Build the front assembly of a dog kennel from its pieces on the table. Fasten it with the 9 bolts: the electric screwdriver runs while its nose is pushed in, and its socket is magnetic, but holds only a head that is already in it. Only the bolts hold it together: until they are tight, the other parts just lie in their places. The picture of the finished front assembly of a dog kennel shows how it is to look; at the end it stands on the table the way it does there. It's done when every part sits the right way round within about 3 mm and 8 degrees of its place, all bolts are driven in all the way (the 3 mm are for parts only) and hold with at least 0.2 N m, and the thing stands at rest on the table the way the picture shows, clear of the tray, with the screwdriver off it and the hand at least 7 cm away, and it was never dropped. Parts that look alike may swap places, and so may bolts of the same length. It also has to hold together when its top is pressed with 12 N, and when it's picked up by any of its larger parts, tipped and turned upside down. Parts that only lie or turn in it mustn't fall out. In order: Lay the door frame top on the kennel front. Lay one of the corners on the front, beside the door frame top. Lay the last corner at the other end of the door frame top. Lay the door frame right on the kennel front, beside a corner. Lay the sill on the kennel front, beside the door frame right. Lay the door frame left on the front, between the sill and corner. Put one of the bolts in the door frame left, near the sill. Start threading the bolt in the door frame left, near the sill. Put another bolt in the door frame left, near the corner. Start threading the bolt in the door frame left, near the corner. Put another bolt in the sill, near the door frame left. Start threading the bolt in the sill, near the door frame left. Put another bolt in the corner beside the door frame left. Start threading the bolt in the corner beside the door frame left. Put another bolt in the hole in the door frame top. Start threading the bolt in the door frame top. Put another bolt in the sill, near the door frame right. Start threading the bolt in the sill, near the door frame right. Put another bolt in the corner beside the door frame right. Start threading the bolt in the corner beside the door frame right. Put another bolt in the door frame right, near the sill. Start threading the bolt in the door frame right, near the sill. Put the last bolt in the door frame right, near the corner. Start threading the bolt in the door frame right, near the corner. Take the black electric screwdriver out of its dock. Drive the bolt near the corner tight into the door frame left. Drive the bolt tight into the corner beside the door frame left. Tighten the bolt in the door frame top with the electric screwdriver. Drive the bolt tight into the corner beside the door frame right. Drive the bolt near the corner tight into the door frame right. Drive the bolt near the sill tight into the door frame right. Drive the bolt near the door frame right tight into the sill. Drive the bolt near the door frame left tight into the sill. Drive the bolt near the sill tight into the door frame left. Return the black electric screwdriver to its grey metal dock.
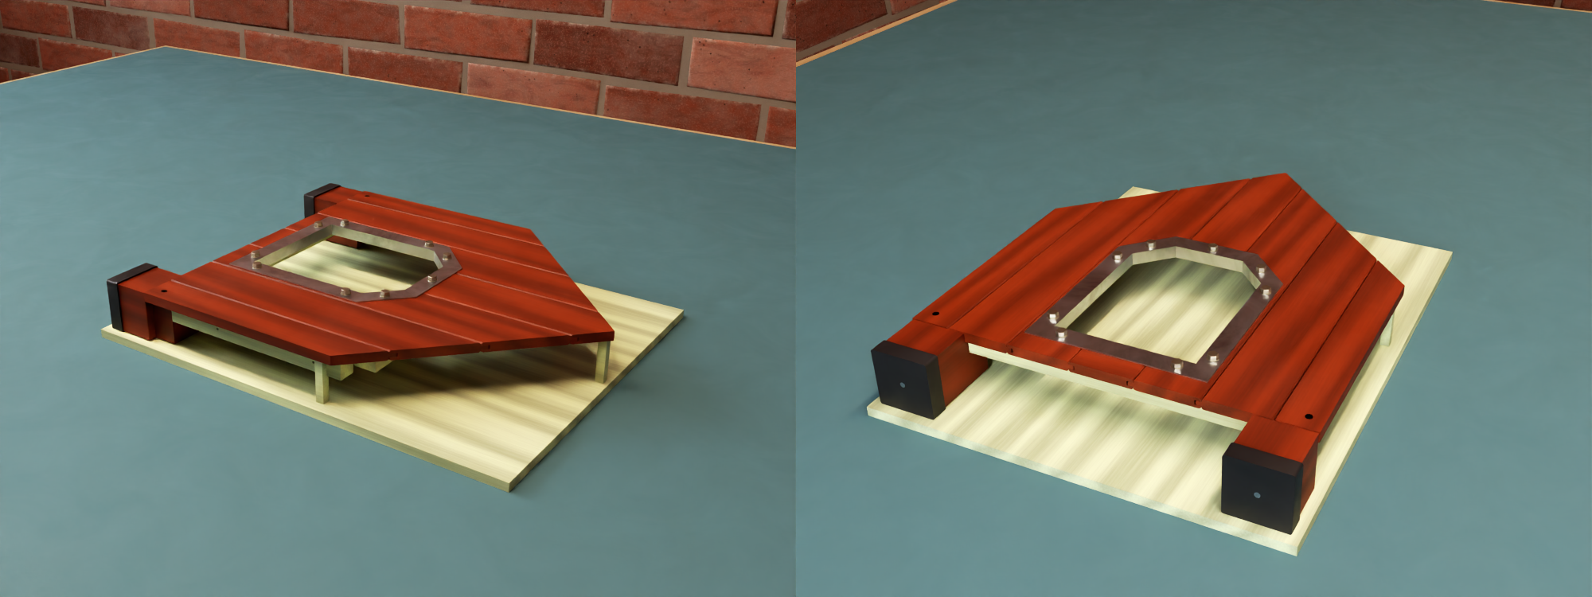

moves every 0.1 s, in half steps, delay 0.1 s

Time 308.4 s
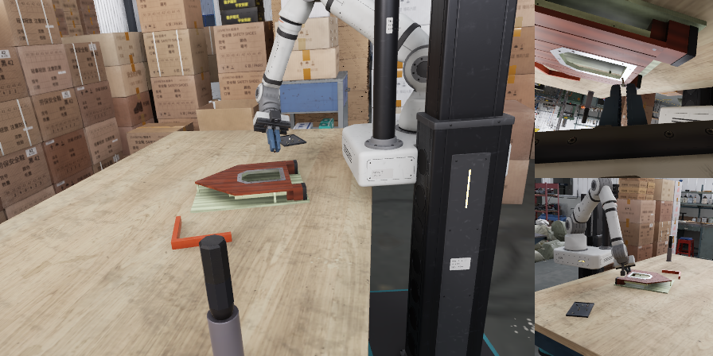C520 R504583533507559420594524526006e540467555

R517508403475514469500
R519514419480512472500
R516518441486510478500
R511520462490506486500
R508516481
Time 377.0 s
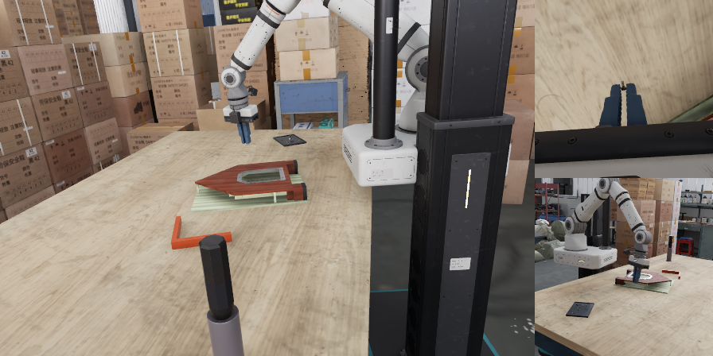C520 R478586579508599513587500451006e536465543

R520500603502516501500
R524498603500516500500
R529498604500516500500
R534500603500516500500
R540500602502514501500
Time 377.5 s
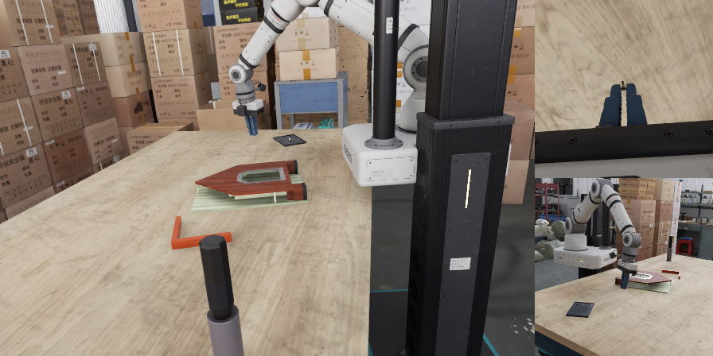C520 R485586609509599511578499437006e540473561

R545500601500514500500
R546498599500514500500
R552500595500514500500
R557502591502516501500
R561504585500514500500
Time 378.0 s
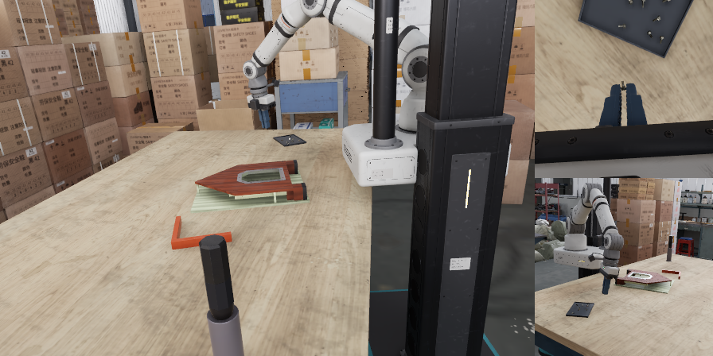C520 R498586635510599509569499427006e547479575

R560506579500512500500
R555516569500512500500
R542530552502508501500
R527546535500506500500
R514556519
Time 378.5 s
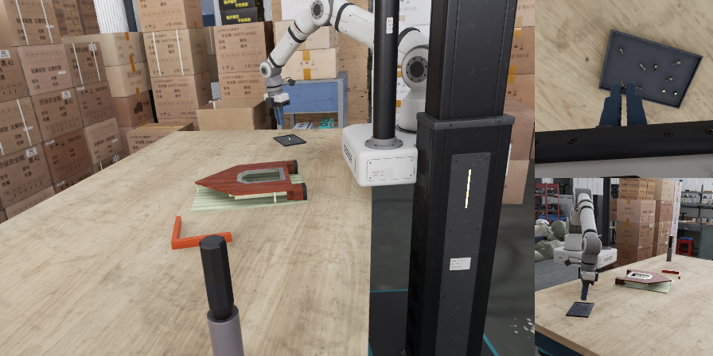C520 R511591653511599508561500421006e552487585

R506556506
R501544498
R499530497502500501500
hold
hold
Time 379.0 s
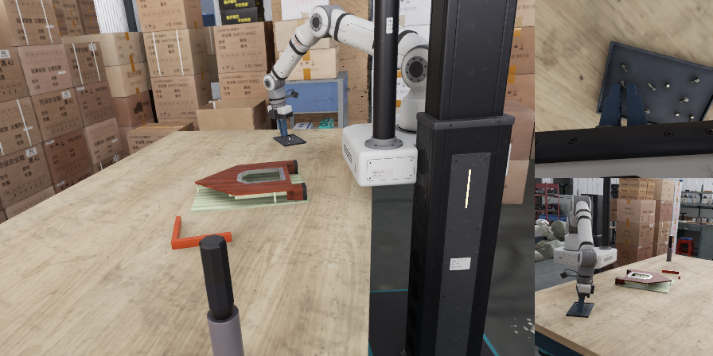C520 R512603655511599507560499420006e551494588

R500498500
hold
hold
R500500500
R501502498
R501504498
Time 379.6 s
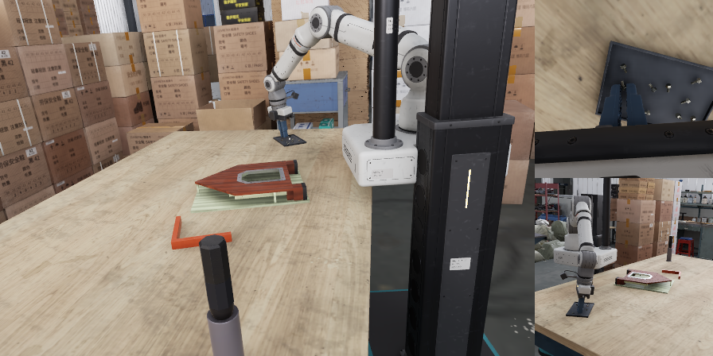C520 R512603654511599508560500420006e551494588

R500504500
R500506500
R500506500
R500504500
R500500500
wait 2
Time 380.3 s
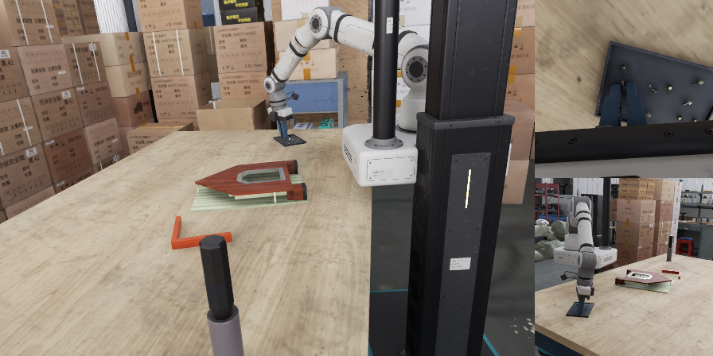C520 R512604655511599508560500420006e551494588

hold
hold
hold
R500500500500500500505
hold
R500498500
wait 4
R500496500
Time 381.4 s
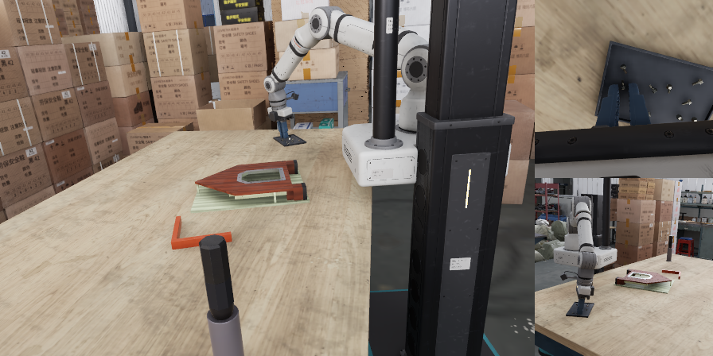C520 R512604655511599508560500420011e551494588

R501494498
R501490498
R500486500
R500486500
R500490500
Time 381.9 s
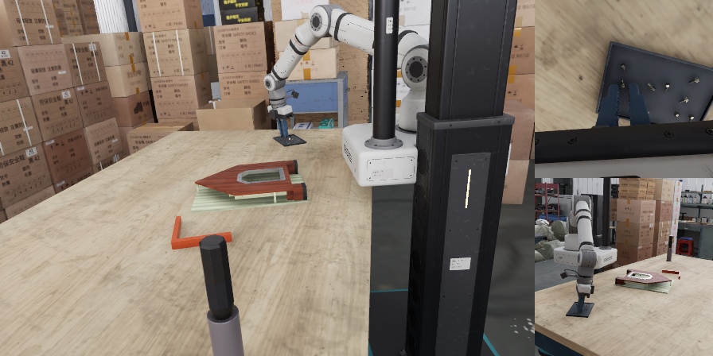C520 R512602655511599508560500420011e552493587

hold
hold
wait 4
R503496499500510500500
R504494498501524503500
R507492497500540507500
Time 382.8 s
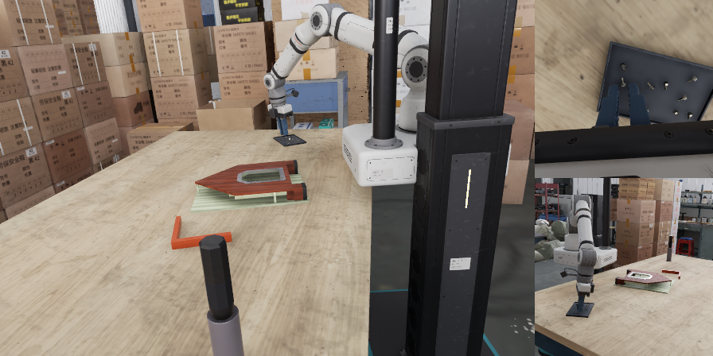C520 R513601654511599507558500419011e552492587

R509490497500556510500
R511490498499568512500
R509488497499572512500
R508488498498572511500
R508490498498570511500
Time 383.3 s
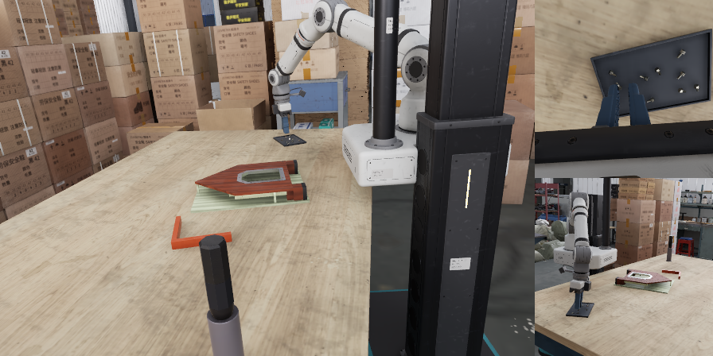C520 R515598654505600503510503401011e555489588

R509492501497560508500
R507492500497546505500
R503496499498530503500
R501498498
hold
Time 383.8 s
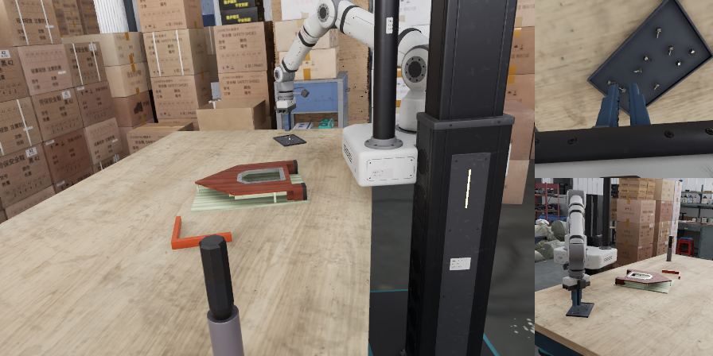C520 R516596654500600500462499408011e558487589

hold
hold
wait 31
R500498500
R500494500500498500500
R500492500501490498500
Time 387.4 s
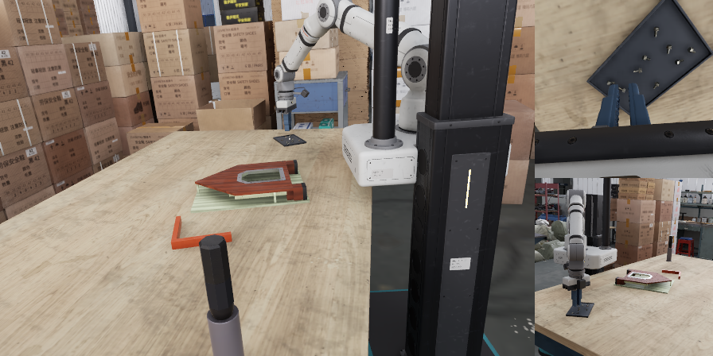C520 R516596654499600500462499408011e558486588

R498492499502482497500
R494496498502470497500
R493502500503458495500
R492508502502448494500
R490514500501438491500
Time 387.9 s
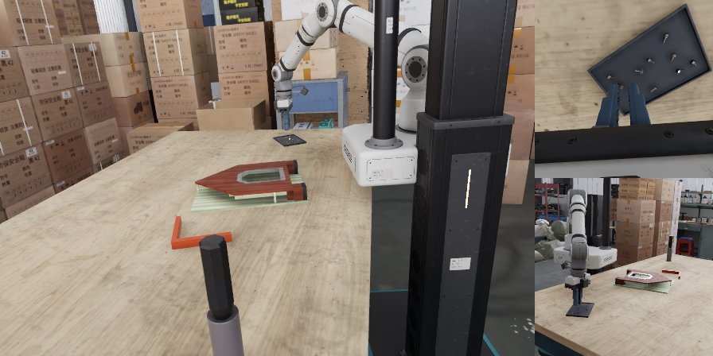C520 R515595654502600502487502401011e557486588

R490516500501434491500
R490516500501434491500
R492516502501440491500
R492514502501444491500
R492510502500454493500
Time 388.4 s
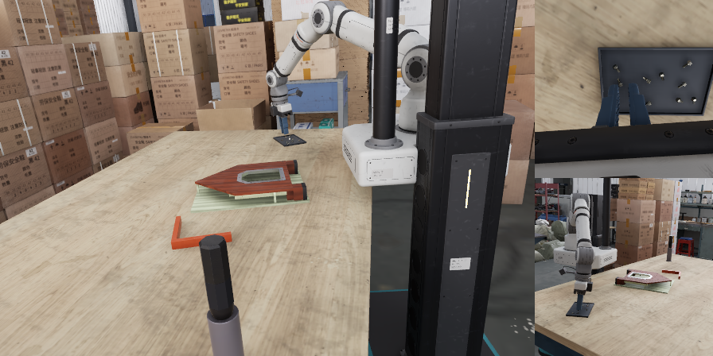C520 R513600654509599506548501412011e553491587

R494508501502466494500
R497506501501480496500
hold
hold
hold
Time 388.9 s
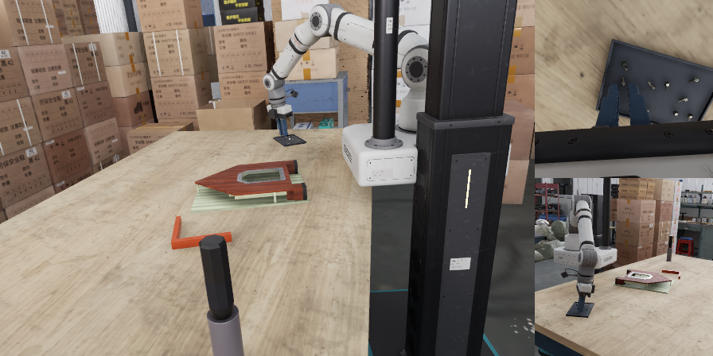C520 R512601654511599508562500421011e551492587

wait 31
R500504500
R500508500
R500512500500498500500
R498510499
R501508498
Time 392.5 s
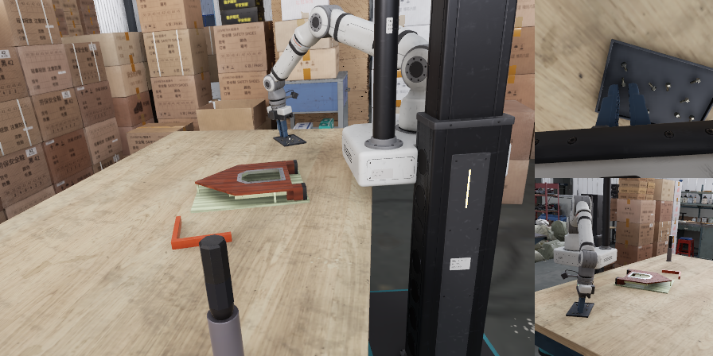C520 R512603654511599508562500422011e551493587

R501506498
hold
R500504500
R500506500
R500500500
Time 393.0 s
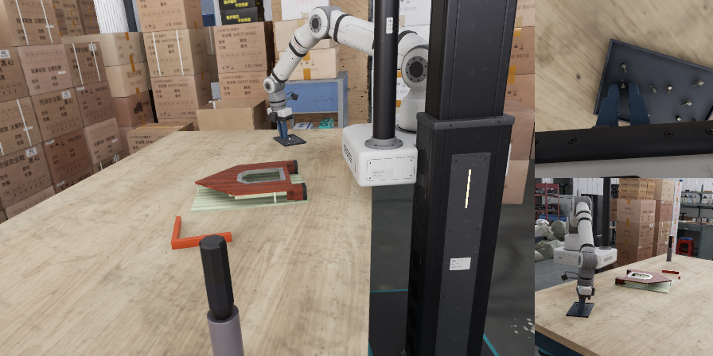C520 R512604654511599508563500422011e551494587

hold
hold
hold
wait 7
R500500500500500500497
R500500500500500500507
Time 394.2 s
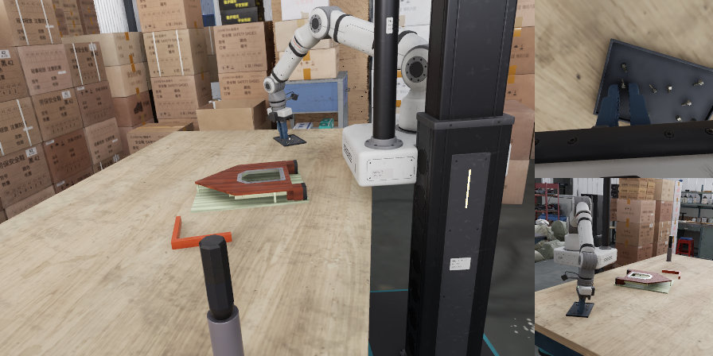C520 R512604654511599508563500422011e551494587

hold
R500500500500500500497
hold
hold
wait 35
R500494500
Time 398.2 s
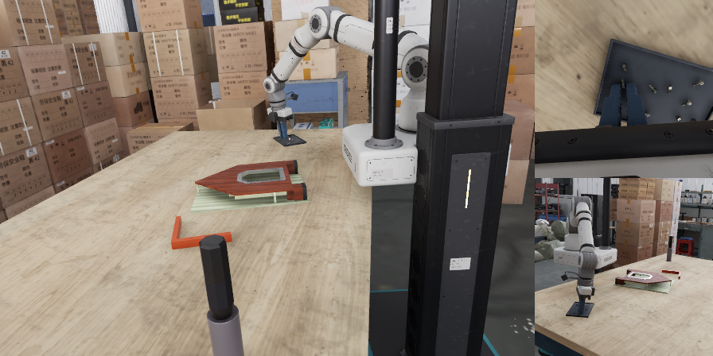C520 R512604654511599508563500422006e551494587

R500486500
R500468500
R498454499
R497442493497500501500
R494438484496498499500
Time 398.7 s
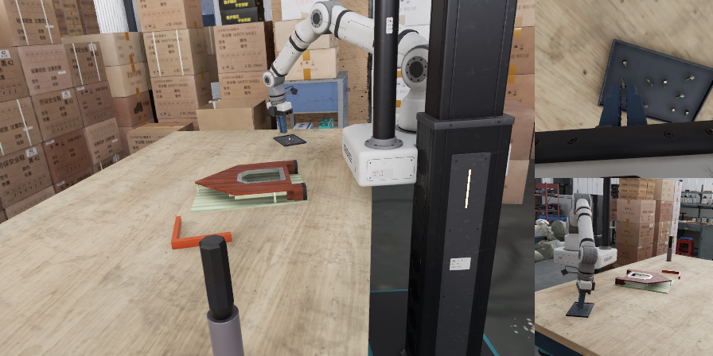C520 R512597654511599508563500422006e552490586

R489442466490492500500
R484454446486488500500
R481472422478484500500
R480488402474480499500
R479494392473478501500
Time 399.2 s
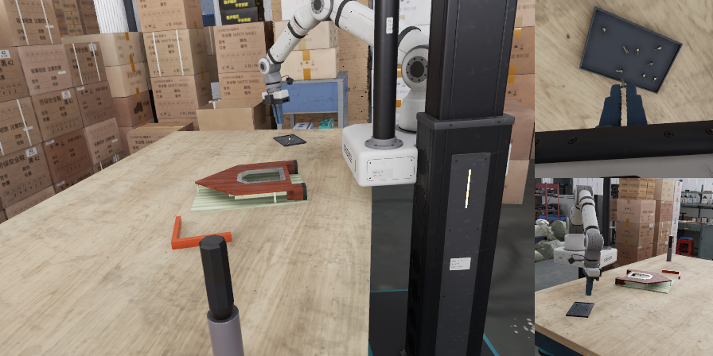C520 R507585637510599494572489431006e551479579

R480496390472478503500
R481498388469478503500
R481498388469478503500
R485496386469478503500
R492496383469478506500
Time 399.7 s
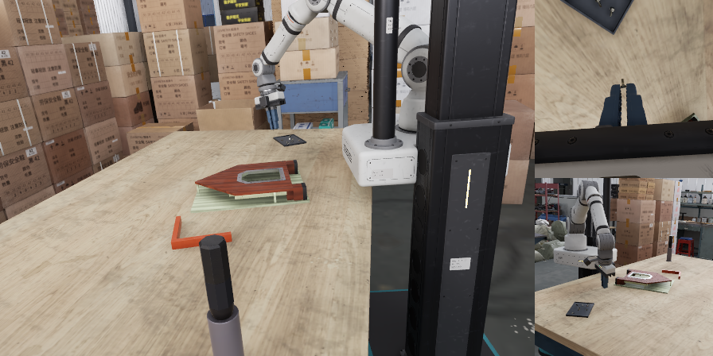C520 R502584608511595471584475452006e548473572

R495496383468480508500
R494498385468480508500
R494498387469480506500
R497498390468480508500
R502498390469482510500
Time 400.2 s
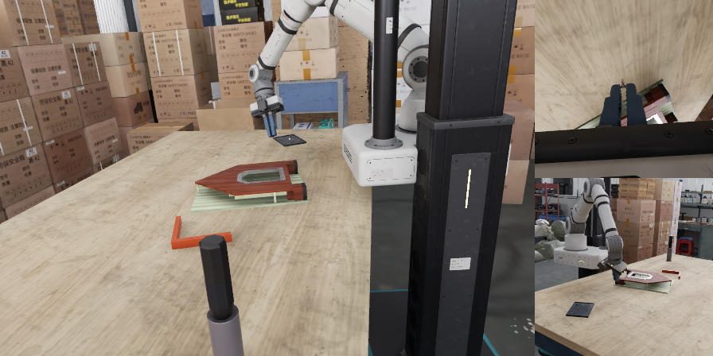C520 R501583581513586450592471474006e545470566

R506500388469484510500
R507500386469484510500
R507498386468484512500
R509498390468486512500
R512498390468488512500
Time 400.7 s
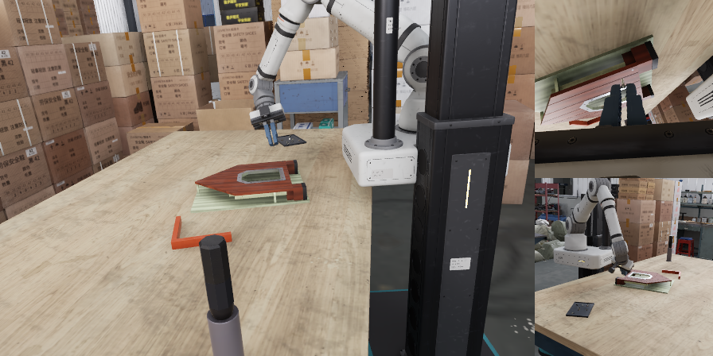C520 R502583551514570430597477496006e541469559

R516500390468488515500
R517500393467490516500
R519502397468492515500
R520506403471494514500
R517512417477496513500
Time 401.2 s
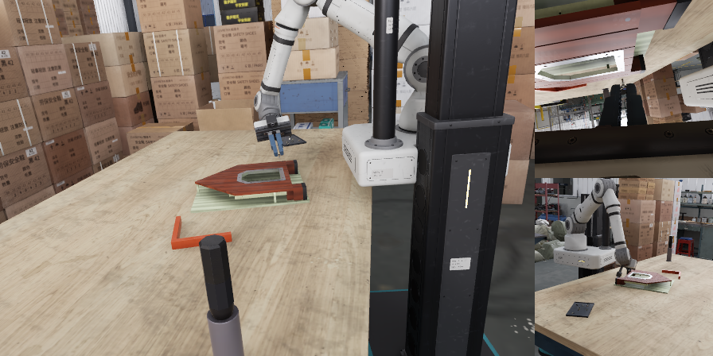C520 R507583521513548413599493510006e535471552

R513516434481498511500
R509520455487498508500
R505520475492500504500
R502512489496500502500
hold
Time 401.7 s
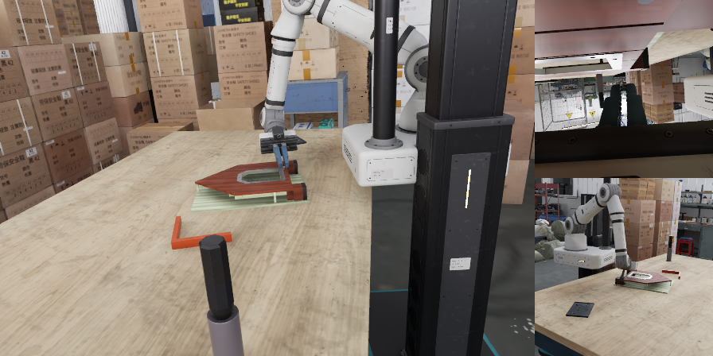C520 R509588510511540409599500512006e530476550

R500500500
hold
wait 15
R498500496
R493502488
R489502481
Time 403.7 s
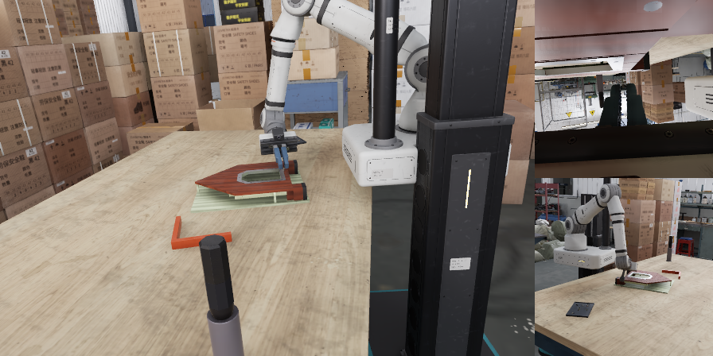C520 R508588510511540409599500512006e530477549

R485504473
R484506467
R487508469
R491508477
R495506487
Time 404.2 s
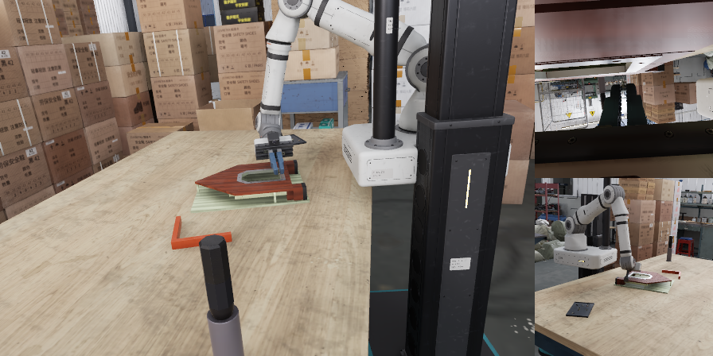C520 R505590502511540409599500512006e526478544

R497504493
hold
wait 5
R500502500
hold
R499504502
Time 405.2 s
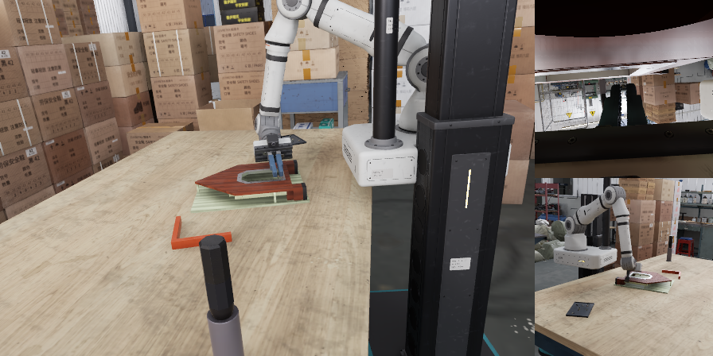C520 R504590501511540409599500512006e525479543

R499504502
R500504500
R500504500
R503504499
hold
